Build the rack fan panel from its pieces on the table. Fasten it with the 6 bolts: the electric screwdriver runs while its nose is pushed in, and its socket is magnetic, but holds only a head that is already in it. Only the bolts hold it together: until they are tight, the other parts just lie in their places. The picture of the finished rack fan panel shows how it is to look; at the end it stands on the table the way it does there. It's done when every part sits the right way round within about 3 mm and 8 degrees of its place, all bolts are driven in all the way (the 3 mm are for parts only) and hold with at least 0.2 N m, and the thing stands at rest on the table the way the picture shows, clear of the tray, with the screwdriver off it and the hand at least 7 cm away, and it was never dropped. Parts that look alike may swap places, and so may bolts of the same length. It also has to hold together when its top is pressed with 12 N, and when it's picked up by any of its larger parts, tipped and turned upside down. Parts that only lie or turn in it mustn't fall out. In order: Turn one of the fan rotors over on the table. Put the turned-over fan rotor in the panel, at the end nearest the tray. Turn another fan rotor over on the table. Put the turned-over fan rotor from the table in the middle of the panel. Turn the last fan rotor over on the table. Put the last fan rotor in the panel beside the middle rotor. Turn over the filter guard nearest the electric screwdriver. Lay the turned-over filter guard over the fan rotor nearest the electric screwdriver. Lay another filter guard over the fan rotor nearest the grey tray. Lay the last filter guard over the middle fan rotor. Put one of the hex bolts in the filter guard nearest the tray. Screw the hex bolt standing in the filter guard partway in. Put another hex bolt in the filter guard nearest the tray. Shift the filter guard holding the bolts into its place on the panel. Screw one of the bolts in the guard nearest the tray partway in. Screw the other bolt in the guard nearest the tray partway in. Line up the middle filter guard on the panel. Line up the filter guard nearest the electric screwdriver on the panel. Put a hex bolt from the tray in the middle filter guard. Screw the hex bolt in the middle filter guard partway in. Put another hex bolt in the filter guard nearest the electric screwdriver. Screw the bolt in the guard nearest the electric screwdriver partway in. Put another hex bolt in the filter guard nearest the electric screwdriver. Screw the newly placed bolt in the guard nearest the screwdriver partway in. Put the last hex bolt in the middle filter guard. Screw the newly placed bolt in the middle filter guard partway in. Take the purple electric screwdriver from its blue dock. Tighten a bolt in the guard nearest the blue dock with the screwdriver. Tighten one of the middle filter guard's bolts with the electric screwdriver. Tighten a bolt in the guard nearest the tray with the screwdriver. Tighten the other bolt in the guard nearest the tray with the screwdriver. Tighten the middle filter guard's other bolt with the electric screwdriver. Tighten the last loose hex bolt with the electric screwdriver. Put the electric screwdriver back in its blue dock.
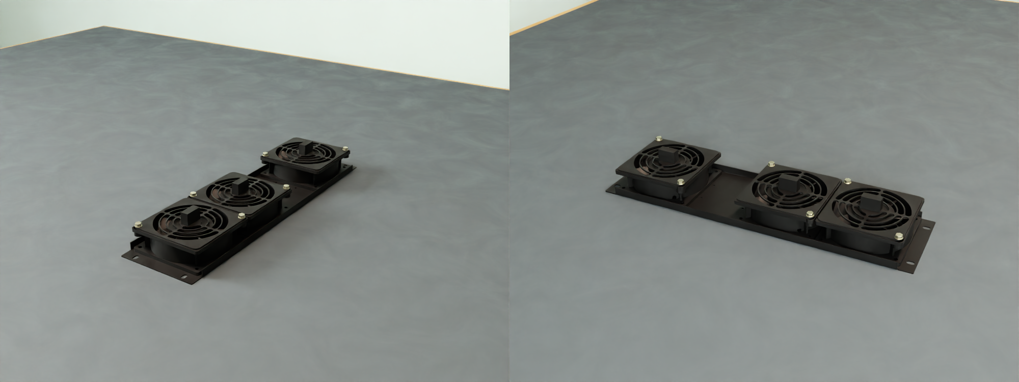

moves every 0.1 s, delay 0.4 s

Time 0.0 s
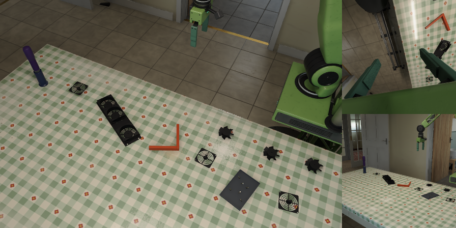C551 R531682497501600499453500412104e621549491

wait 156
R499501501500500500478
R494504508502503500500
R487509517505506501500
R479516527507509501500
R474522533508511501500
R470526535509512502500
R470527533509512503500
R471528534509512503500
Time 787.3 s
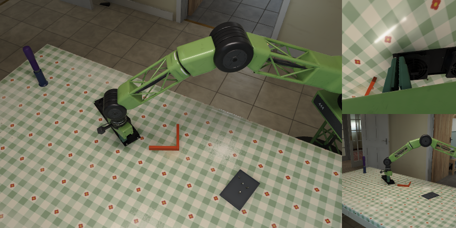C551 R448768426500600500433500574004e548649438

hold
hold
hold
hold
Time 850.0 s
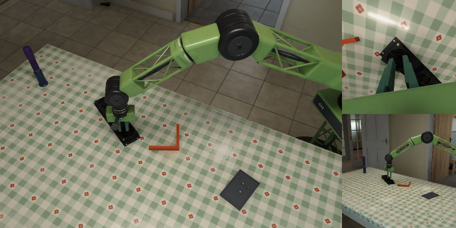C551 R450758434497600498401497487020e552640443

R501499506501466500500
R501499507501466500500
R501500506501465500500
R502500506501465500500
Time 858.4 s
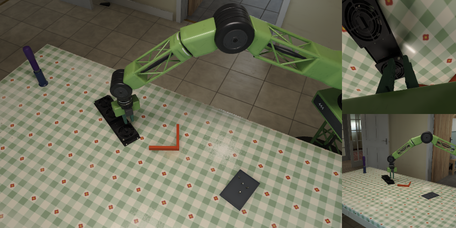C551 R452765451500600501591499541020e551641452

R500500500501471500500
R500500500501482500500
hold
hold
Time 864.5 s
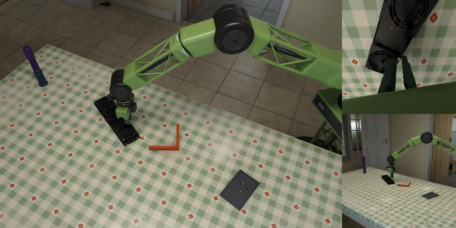C551 R451765450500600501525499597015e551642452

R500503500
hold
hold
R500501500
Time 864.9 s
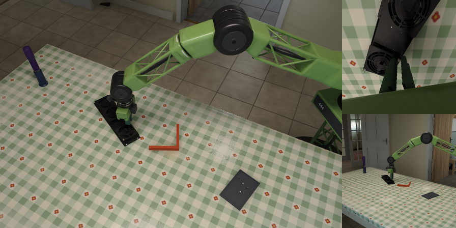C551 R452767450500600501525499597012e550643452

hold
hold
hold
hold
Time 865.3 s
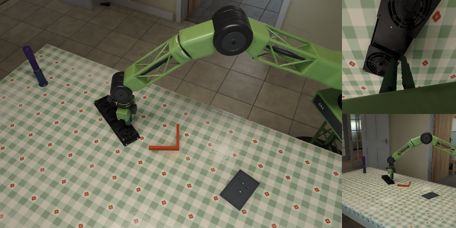C551 R452768450500600501525499597012e550643452

hold
hold
hold
hold
R500500500500500500488
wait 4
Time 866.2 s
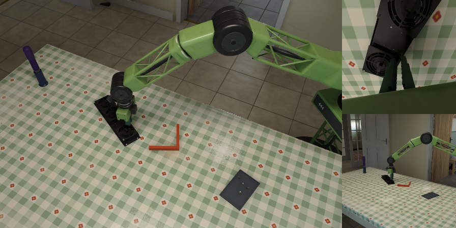C551 R452768450500600501525499597012e550643452

hold
hold
hold
hold
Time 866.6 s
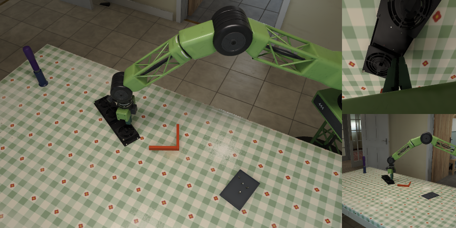C551 R452768450500600501525499597004e550643452

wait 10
R500501501500504500500
R500502500500513500500
R500502500500524501500
R501502500500534501500
R501503500499540500500
R501503500499541499500
R500503500500542499500
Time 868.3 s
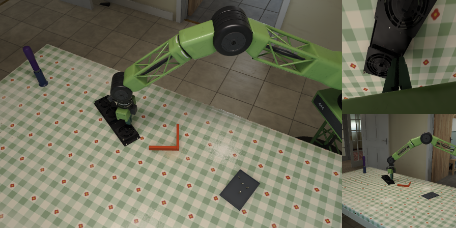C551 R452768450500600501529499596004e550643452

R500503500500542500500
R500503500500542500500
R500503500500542500500
R500503500500543500500
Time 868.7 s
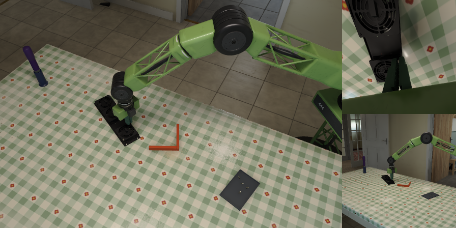C551 R451768451500600501577500564004e550643453

R500503500500543500500
R501503500500542500500
R501503500500538500500
R501503500499531500500
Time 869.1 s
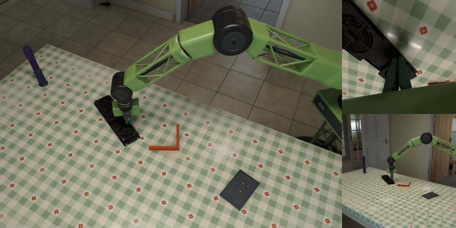C551 R452768451500600501599500514004e550643452

R501503500499522500500
hold
R501502500500503499500
hold
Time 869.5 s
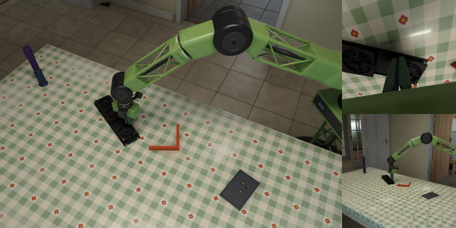C551 R452768452501600501586500449004e550643452

hold
hold
hold
hold
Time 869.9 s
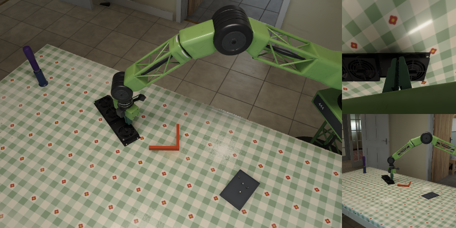C551 R453768452500600500574500433004e550643452

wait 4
R501503500500505500500
R501503500500515500500
R501503500500526499500
R501502500500536499500
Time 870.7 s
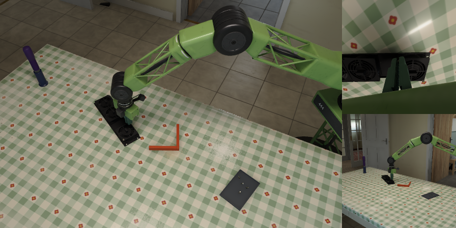C551 R453768452501600500574499433004e550643453

R501502500500541500500
R500502500500542500500
R500502500500542500500
R500502500500542500500
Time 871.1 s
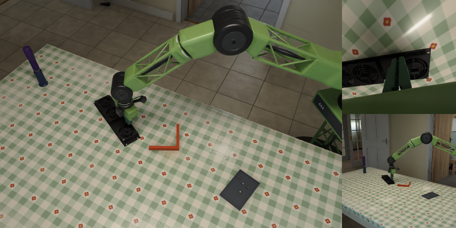C551 R453768452501600500563500422004e550643452

R500502500500542500500
R500502500499542500500
R500502500499543500500
R499502500500543500500
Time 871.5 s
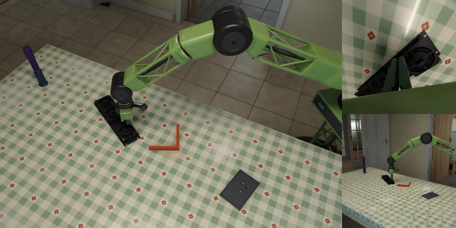C551 R453768451501600500501500400004e550643452

R500502500500542500500
R500502499500542501500
R500502500500542500500
R500502500500542500500
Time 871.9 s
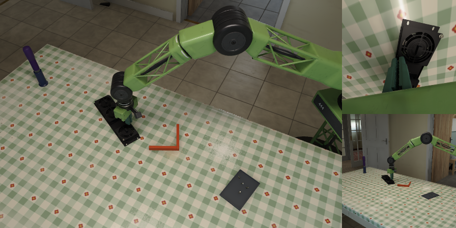C551 R454768451501600499442499419004e550643453

R500502500500542500500
R500502500500542500500
R500502500500542500500
R500502500500542501500
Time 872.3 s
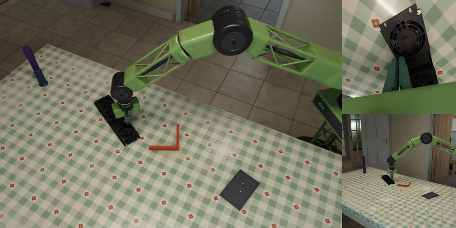C551 R454768450500600499405500468004e550643452

R500502500500542501500
R500502500499542500500
R500502500499542500500
R500501500500541500500
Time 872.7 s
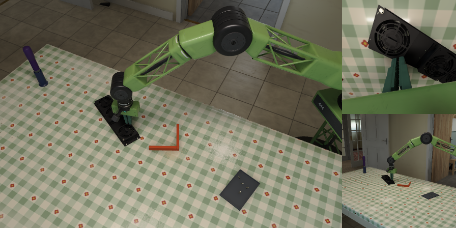C551 R453768450500600499402500522004e550644452

R500501500500535500500
R500501500500528500500
R500501500500517500500
hold
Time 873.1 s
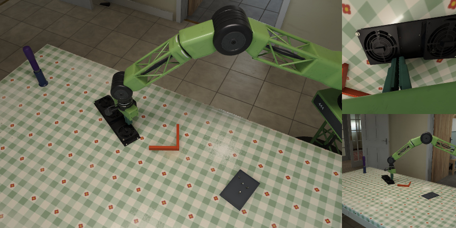C551 R452768450499600499440500580004e550643453

hold
hold
hold
hold
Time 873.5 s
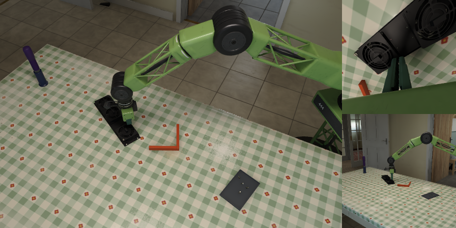C551 R452768450499600500476500597004e550643453

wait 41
R500500500
hold
hold
R500499500500500500514
R500499500500500500505
hold
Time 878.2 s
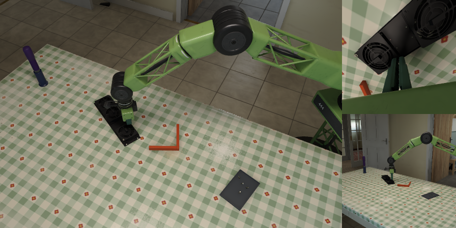C551 R452768450499600500478500598004e550643453

hold
hold
hold
hold
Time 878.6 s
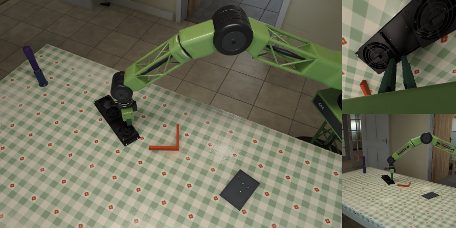C551 R452768450499600500478500598010e550643453

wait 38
R500495501
R500488502
R493482507498497502500
R482482513496492505500
R473484520495488508500
R468486523494485511521
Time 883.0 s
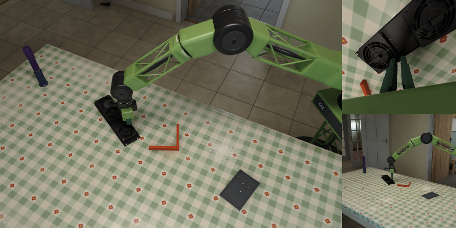C551 R452766450499600500478500598011e550643453

R469489523495485512500
R473493521496487510500
R479496515498490508500
R487499511499494506500
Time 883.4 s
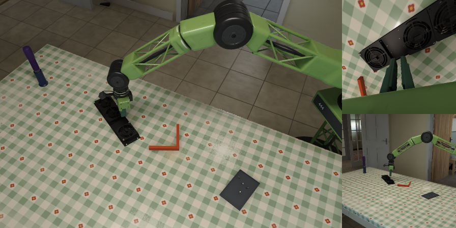C551 R444759456491599494465503594011e551641458

R493499505499497504500
hold
hold
hold
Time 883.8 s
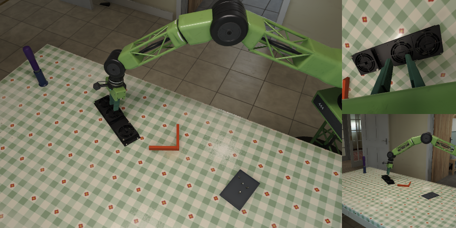C551 R434756465479597487449501586032e550644466

hold
hold
hold
hold
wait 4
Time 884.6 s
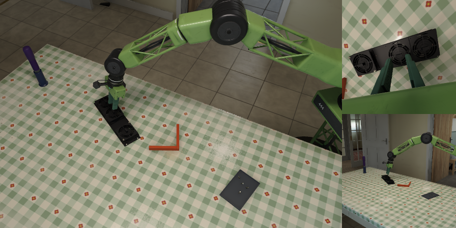C551 R433756465477596486448500585032e550644467

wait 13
R499502500
R497508498
R496514497
R497516497
R498514498
R499512498
R500511499
R500510500
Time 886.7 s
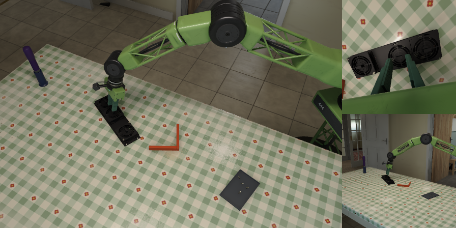C551 R432759465477596486448500585032e549647467

R500507500
R500504500
hold
R500500500500500500468
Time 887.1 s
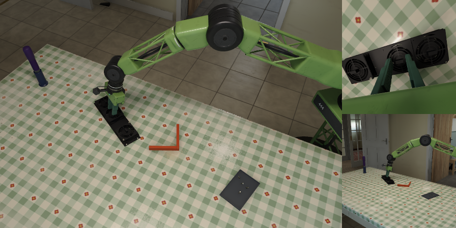C551 R431764464477596486448500585032e547650467

hold
hold
hold
hold
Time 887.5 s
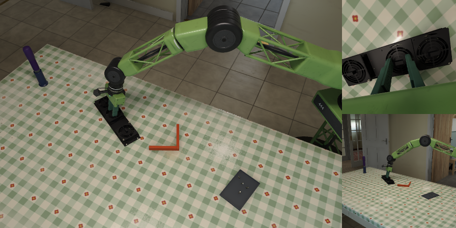C551 R431766464477596486448500585032e547652467

hold
hold
hold
hold
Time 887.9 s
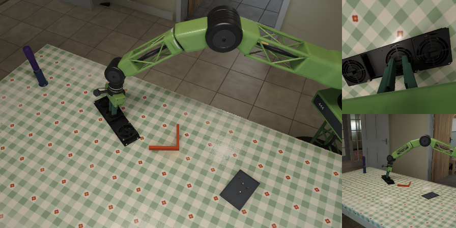C551 R431766464477596486448500585017e547652467

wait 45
R499499500500498500500
R498498499500497500500
R497499499500497500500
R497500498500497500500
R499501499
hold
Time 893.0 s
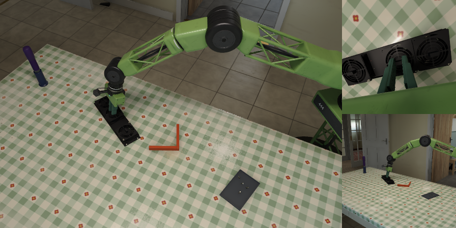C551 R431766464477596485446500584016e547652467

hold
hold
hold
hold
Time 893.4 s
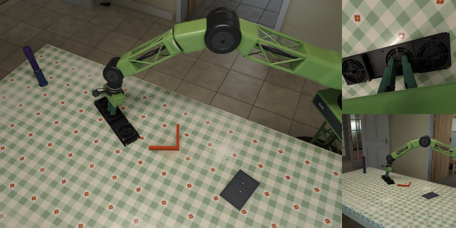C551 R430766463478596484444500583016e546653467

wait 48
R500501500
hold
R500502501
hold
hold
hold
hold
hold
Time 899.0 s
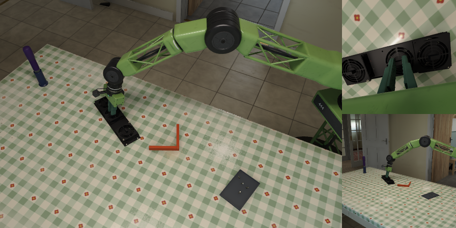C551 R430767464478596484444500583016e546653467

R500501500500500500515
R500501500500500500507
hold
hold
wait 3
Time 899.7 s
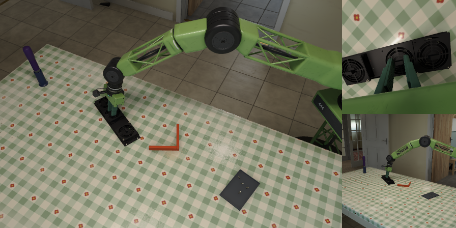C551 R430767464478596484444500583024e546653467

hold
hold
hold
hold
